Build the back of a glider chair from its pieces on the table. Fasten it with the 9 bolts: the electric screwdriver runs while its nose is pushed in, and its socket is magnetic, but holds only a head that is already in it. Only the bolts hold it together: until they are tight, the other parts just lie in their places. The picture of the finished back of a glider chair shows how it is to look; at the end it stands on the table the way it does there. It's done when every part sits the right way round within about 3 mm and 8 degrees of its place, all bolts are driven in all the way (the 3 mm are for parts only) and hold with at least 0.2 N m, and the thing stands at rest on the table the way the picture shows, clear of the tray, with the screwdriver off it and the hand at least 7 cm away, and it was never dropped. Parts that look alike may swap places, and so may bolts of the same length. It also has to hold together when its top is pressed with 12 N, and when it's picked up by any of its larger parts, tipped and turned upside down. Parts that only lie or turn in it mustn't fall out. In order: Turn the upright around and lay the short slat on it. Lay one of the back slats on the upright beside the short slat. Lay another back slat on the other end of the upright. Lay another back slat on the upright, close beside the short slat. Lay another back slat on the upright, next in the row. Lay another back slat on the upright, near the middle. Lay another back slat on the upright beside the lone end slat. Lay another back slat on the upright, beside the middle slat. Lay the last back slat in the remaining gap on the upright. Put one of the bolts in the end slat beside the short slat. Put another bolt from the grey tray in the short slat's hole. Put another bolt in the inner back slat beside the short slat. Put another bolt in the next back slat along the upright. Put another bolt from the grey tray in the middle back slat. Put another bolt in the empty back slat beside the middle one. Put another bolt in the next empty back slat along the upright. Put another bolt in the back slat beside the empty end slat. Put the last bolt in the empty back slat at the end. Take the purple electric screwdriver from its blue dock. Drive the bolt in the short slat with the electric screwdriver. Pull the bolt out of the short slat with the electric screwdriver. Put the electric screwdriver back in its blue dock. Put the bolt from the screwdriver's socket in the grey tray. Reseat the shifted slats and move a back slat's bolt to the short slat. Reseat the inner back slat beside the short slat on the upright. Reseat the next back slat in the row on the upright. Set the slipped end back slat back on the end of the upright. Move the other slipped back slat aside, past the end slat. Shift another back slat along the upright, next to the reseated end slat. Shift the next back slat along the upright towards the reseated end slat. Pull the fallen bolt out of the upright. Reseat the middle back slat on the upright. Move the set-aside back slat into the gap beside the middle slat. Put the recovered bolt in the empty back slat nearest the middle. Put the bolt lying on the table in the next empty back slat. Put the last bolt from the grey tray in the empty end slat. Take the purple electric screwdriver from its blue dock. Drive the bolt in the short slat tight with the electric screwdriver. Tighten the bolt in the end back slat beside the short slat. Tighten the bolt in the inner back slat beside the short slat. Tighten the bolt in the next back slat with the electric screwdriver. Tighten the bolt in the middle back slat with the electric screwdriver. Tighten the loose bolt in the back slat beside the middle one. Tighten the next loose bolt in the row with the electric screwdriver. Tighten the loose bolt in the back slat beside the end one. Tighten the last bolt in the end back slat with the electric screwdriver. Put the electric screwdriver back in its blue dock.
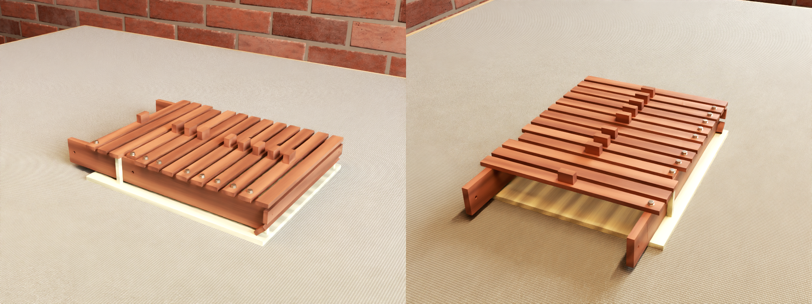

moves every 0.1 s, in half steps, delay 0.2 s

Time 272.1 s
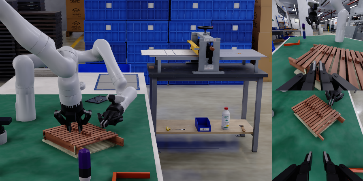C514 R443626611498585552600501502028e388510543 L464649691469516406405499531006e452584810

hold
L502504502
L500504502
L500506502
L498508502502500500500
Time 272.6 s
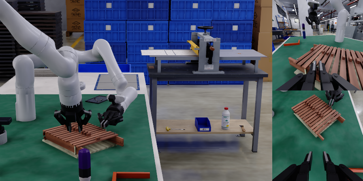C514 R443626611498585552600501502028e388510543 L464649691469516406405499531006e452584810

L498512502
hold
hold
hold
hold
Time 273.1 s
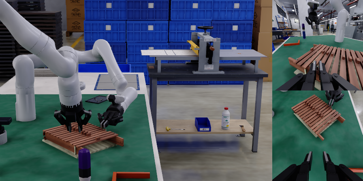C514 R443626611498585552600501502028e388510543 L464650691469516406405499531007e452584810

hold
hold
hold
hold
hold
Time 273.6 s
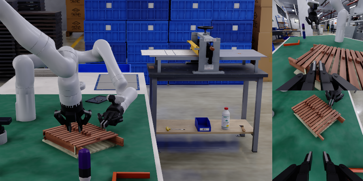C514 R443626611498585552600501502028e388510543 L464650691469516406405499531006e452584810

L500504502
L500498502
L500494502
L500490500
L500490498
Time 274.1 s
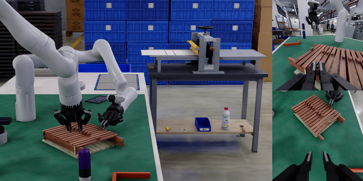C514 R443626611498585552600501502028e388510543 L464650691469516406405499531006e452584810

L500492498
hold
hold
hold
hold
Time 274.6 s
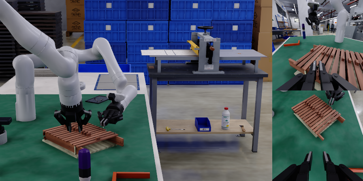C514 R443626611498585552600501502028e388510543 L464648691469517406405499531006e452582810

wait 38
L498504500
L498510500
L498512500
L500508500
hold
hold
hold
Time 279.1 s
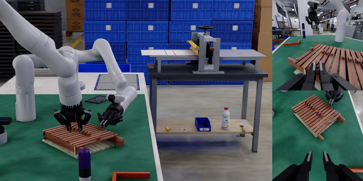C514 R443626611498585552600501502028e388510543 L463649691469517406405499531006e452583810

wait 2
L498500502
L496498501
hold
L502500498
hold
L502502498
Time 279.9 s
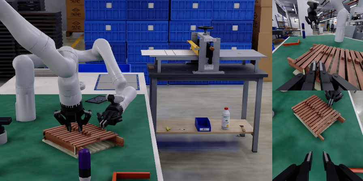C514 R443626611498585552600501502028e388510543 L463649691469517406405499531006e452583810

L504500497
L504500499
hold
L498502502
L496504503
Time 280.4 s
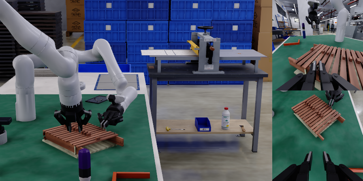C514 R443626611498585552600501502028e388510543 L464650690469517406405499531006e452583810

L496506503
L500508500
L502506500
L500502500
hold
hold
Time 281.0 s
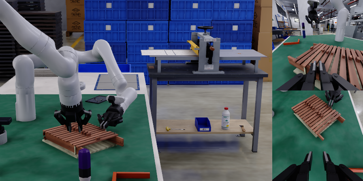C514 R443626611498585552600501502028e388510543 L463651691469517406405499531006e452585810

hold
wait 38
L500500500500500500504
hold
hold
hold
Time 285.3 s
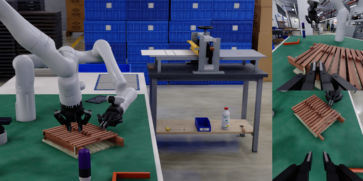C514 R443626611498585552600501502028e388510543 L463651691469517406405499531006e452585810

L503496504
L508482517
L520464526503494504500
L539442521506478513500
L554426509509464523500
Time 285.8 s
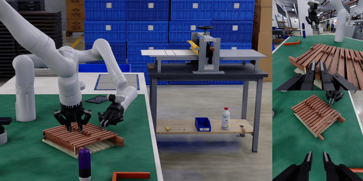C514 R443626611498585552600501502028e388510543 L464649692469517406405499531011e452583811

L568416507510452531500e456406532
L570414512511446535500
L570418523509444537500
L570422537506444540500
L565424549502444540500
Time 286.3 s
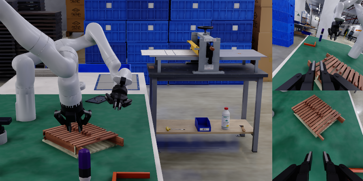C514 R443626611498585552600501502028e388510542 L480628696502522402404473492011e442563818

L561428560499444538500
L554436569497444539500
L547444576493444539500
L542450587491444540500
L537458592489446538500
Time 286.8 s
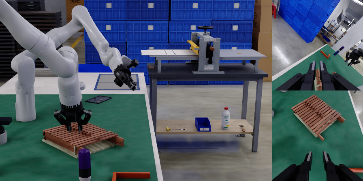C514 R443626611498585552600501502028e388510542 L496609711540530413436442450011e424540825

L532462599487446538500
L526468603487446536500
L519474606485448534500
L511482606483448535500e430456490
L505488610482448533500e430474508
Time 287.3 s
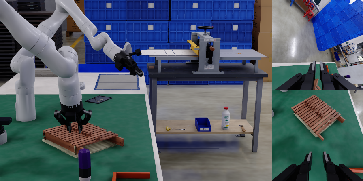C514 R443626611498585552600501502028e388510542 L504598736566541437490421439011e403523826

L499492609482448531500
L494498614480448531500
L487500609480450529500
L483510613480450529500
L478512606480450527500
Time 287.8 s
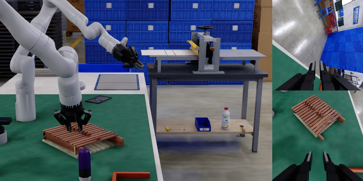C514 R443626611498585552600501502028e388510542 L504596763576552460536416458011e385515827

L473520609478448527500
L468522605477450525500
L464532606477450525500
L461536600479448523500
L457540597479448523500e486478474
